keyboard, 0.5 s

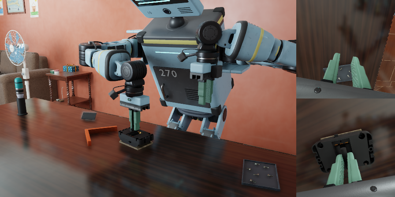R -51 347 948, 0 100 0, -72 0 70, 9. L 180 217 833, 0 100 1, 69 0 72, 24. Base. Camera 414, 0 25 97, 100 1 0

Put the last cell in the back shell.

R> d2 f10 s2 x9
